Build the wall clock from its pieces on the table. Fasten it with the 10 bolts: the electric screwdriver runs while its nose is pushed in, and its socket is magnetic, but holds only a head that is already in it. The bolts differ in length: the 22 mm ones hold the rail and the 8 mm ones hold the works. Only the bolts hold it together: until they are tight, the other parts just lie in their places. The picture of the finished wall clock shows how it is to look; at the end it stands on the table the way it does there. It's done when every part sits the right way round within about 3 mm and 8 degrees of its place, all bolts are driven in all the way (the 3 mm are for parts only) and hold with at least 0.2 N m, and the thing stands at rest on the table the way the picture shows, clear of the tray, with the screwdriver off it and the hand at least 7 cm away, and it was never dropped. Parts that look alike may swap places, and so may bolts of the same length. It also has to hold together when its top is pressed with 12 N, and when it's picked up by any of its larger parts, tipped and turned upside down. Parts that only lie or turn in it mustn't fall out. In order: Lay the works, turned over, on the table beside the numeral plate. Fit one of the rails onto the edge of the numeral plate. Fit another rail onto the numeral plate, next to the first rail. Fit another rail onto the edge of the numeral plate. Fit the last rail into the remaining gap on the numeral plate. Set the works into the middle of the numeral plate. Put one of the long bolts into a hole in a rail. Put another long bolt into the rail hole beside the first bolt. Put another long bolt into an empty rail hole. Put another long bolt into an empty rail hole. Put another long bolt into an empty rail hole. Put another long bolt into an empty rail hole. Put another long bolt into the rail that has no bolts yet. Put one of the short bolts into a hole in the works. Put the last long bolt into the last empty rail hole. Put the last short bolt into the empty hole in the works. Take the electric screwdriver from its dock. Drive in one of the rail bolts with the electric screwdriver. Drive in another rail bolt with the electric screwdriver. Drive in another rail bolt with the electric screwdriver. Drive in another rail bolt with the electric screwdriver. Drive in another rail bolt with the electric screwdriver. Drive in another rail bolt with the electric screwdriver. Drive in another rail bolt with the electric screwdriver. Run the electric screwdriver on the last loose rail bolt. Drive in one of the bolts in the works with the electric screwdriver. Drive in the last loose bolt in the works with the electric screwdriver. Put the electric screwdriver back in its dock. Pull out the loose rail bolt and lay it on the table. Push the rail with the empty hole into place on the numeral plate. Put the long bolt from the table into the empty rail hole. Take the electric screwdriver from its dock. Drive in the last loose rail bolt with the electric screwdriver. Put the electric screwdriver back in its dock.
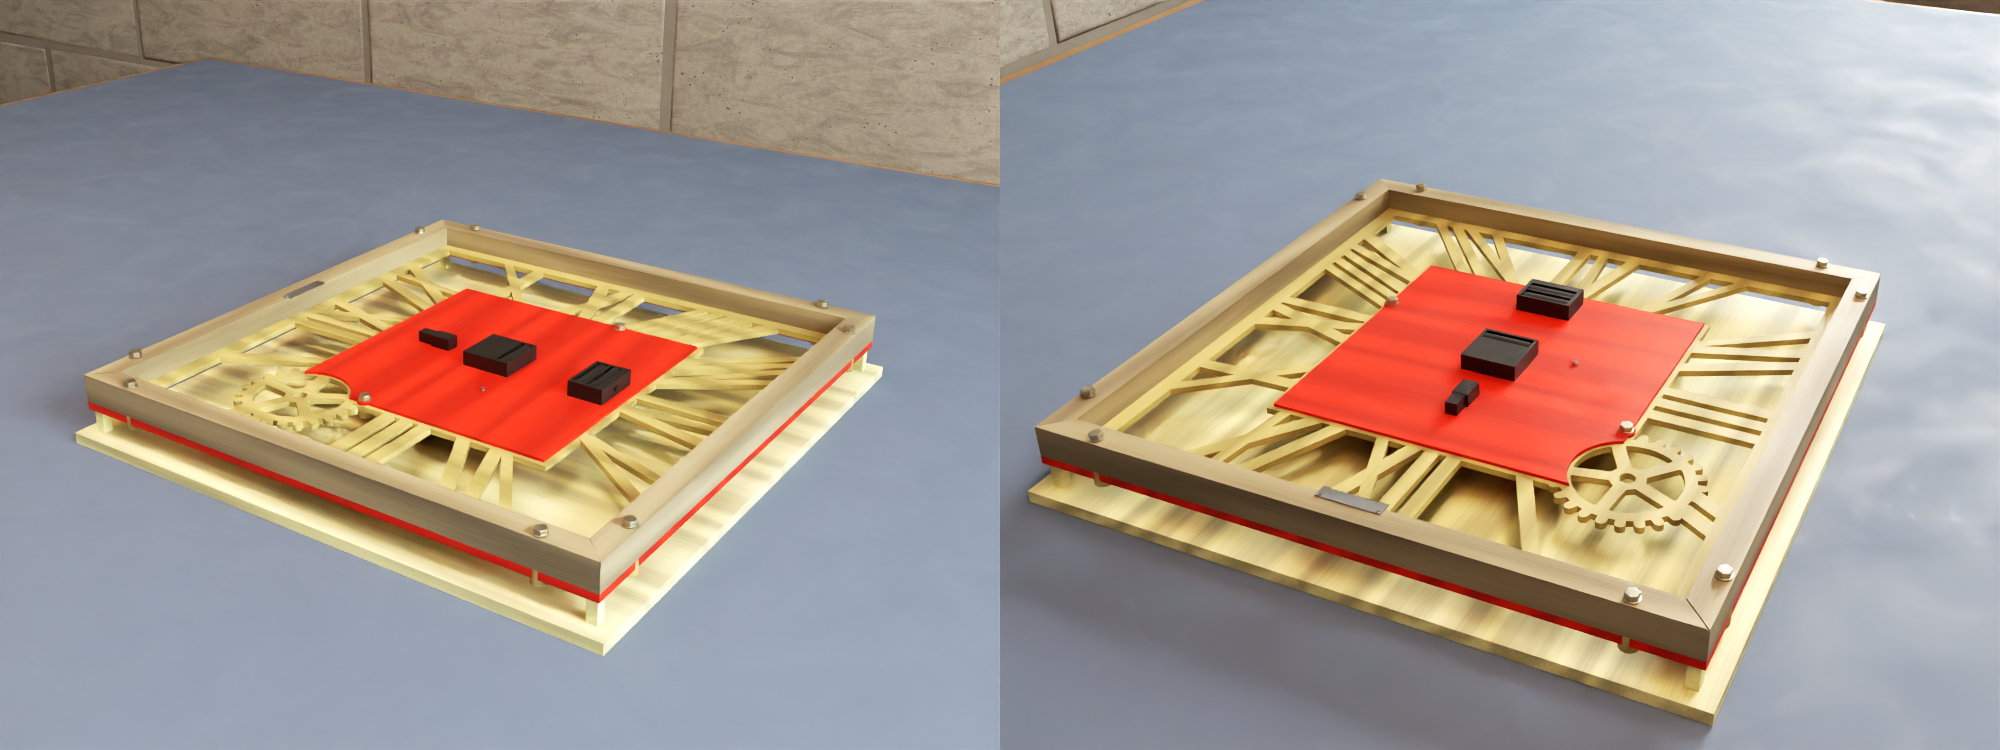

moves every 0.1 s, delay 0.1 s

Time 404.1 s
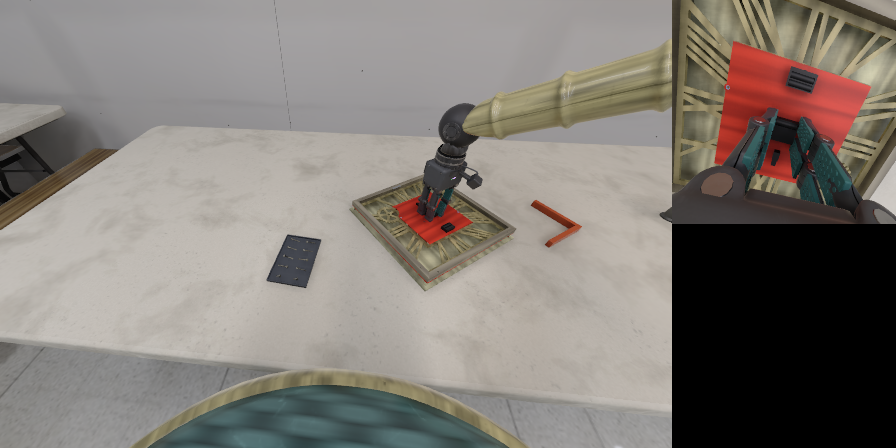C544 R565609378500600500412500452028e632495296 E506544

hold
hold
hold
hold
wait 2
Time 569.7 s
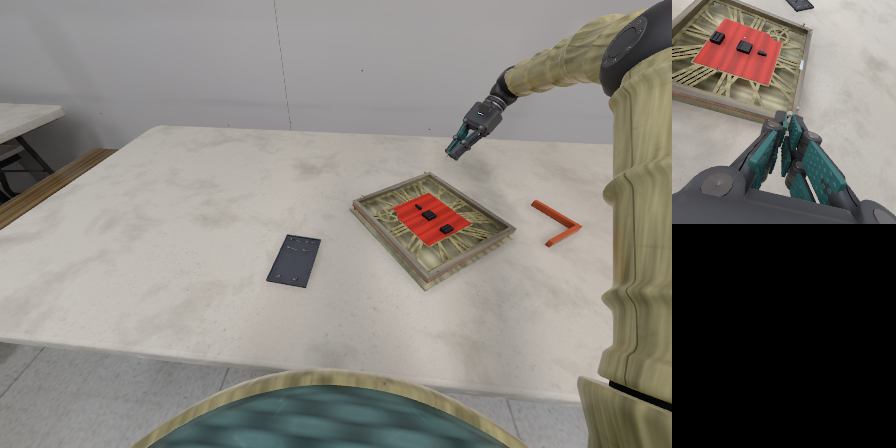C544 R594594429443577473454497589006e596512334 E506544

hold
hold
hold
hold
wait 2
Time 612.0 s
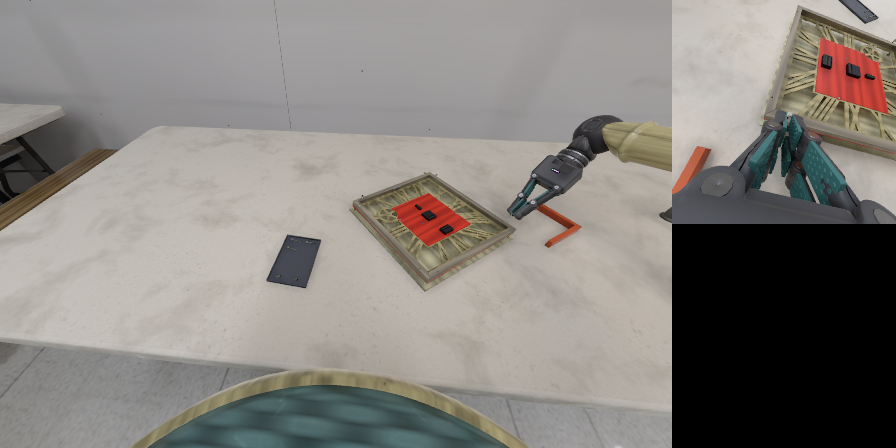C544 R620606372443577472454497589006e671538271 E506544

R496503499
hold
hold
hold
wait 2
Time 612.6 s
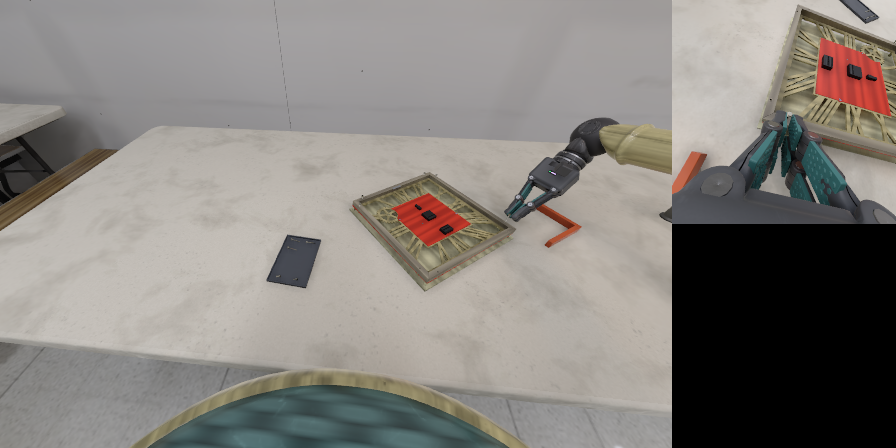C544 R619607372443577472454497589006e671538271 E506544

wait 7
R500501500
R500502501
hold
R500500500
R500500500e501504499
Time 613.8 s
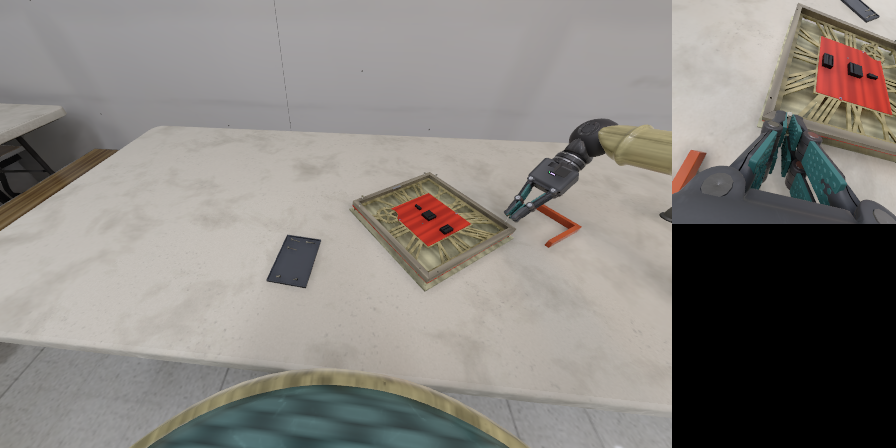C544 R619608372443577472454497589006e671538271 E506544

hold
hold
R499500501
R499500501
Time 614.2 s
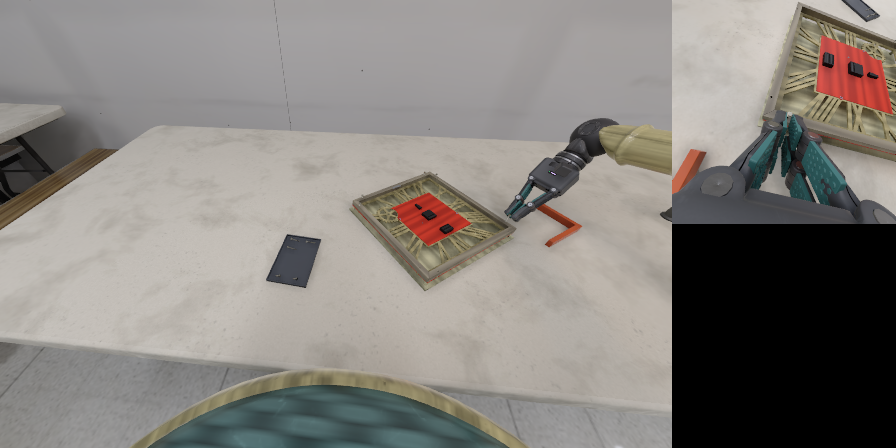C544 R619608372443577472454497589006e671539272 E506544

hold
R500500500
hold
R499501500
R499502500
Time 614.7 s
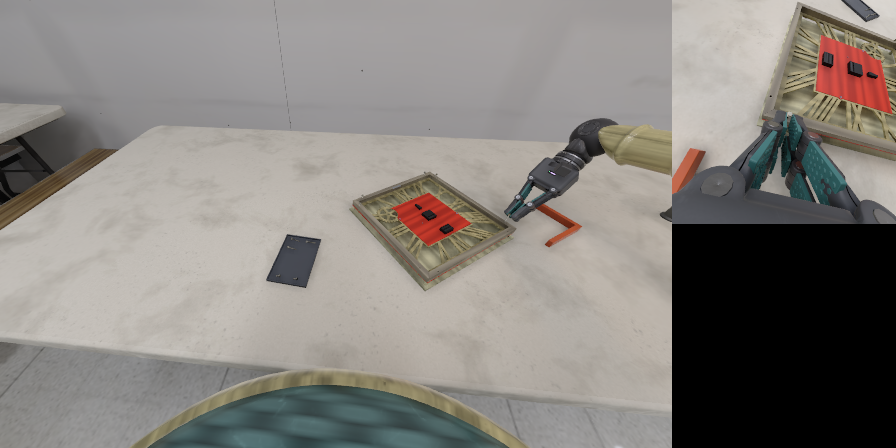C544 R620608372443577472454497589006e671539272 E506544

R499500500
hold
hold
hold
hold
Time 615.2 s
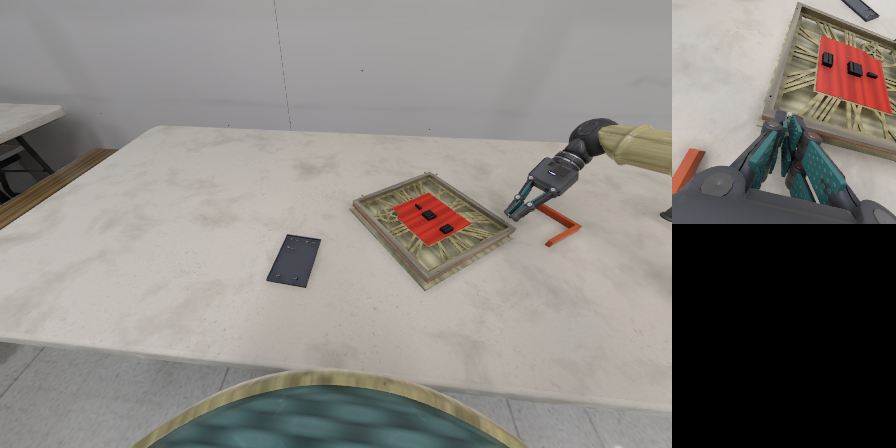C544 R620608372443577472454497589006e671539272 E506544

hold
hold
hold
hold
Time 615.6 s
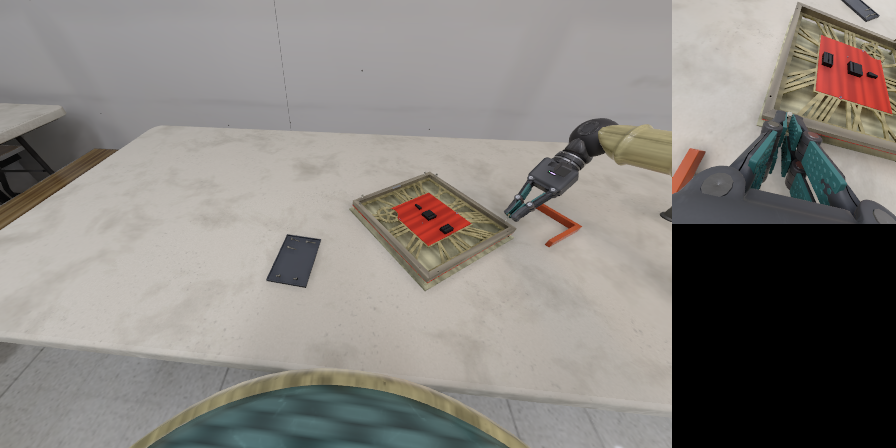C544 R620608372443577472454497589006e671539272 E506544

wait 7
R499499500
R499498500
hold
hold
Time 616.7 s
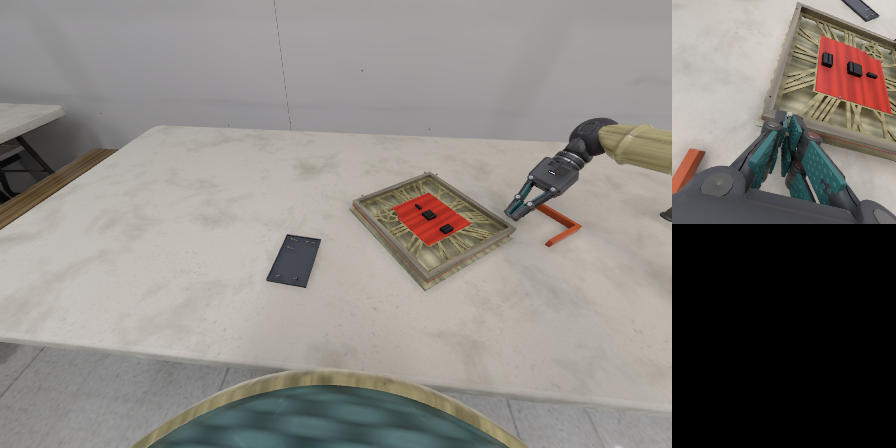C544 R619607372443577472454497589006e671539272 E506544

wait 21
R499499499
hold
R499500499
R499500499
R499500499
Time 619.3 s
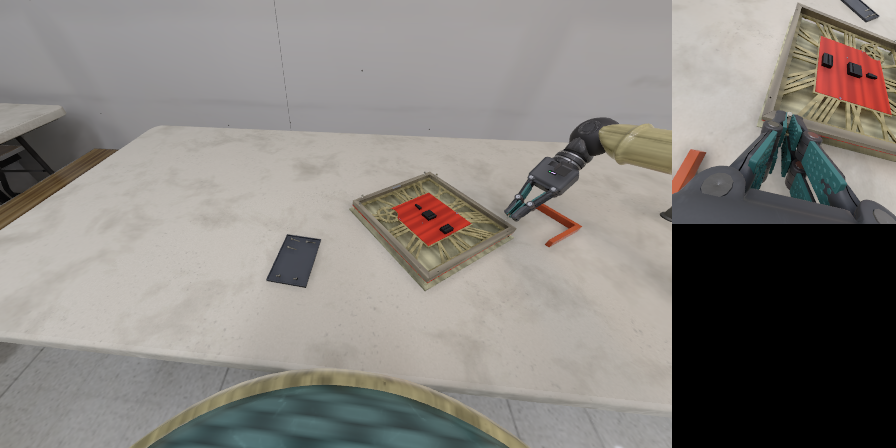C544 R619607372443577472454497589006e671539272 E506544

R500500499
R500501500
hold
hold
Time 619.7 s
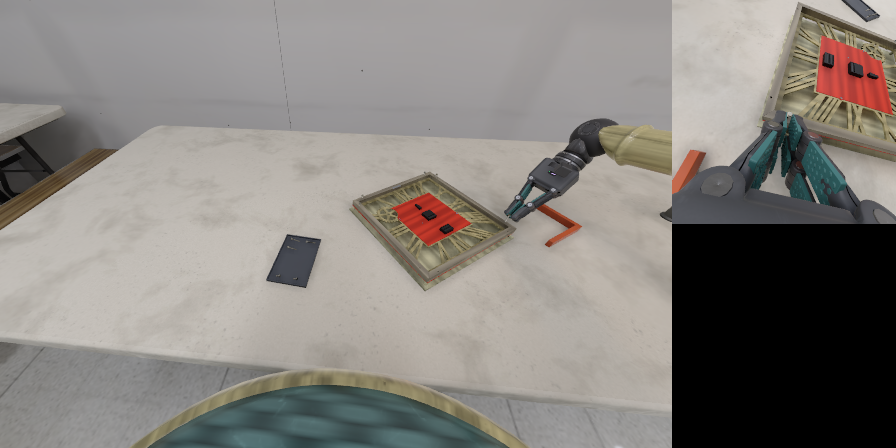C544 R619608372443577472454497589006e671539272 E506544

hold
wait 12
R499499499
R500496500
R501493501
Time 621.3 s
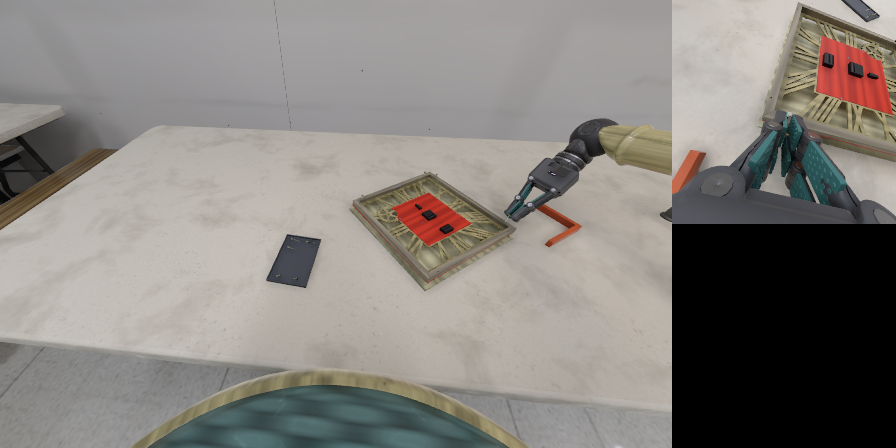C544 R619607372443577472454497589006e671539271 E506544

R505494503
R508497505
R509498505
R507498504
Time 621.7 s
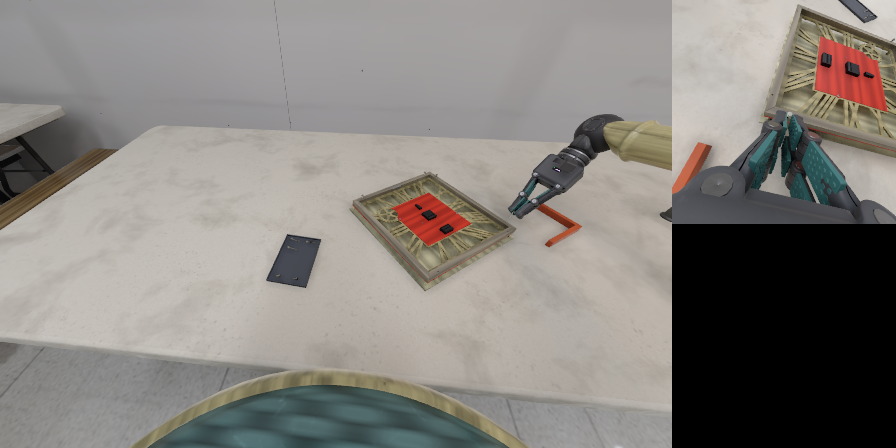C544 R623605374442577472454497589006e670538272 E506544

R503498502
hold
hold
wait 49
R497501498
